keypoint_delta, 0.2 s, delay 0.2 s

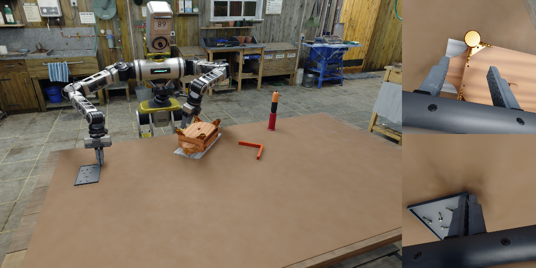R -476 627 997, 4 96 -27, 98 1 20, 3. L -77 493 1132, -32 94 15, 43 0 90, 56. Base. Camera 1407, 0 44 90, 100 0 0

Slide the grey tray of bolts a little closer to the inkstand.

R501502541506502507497501505 L500500501500499499500499499 B500500500
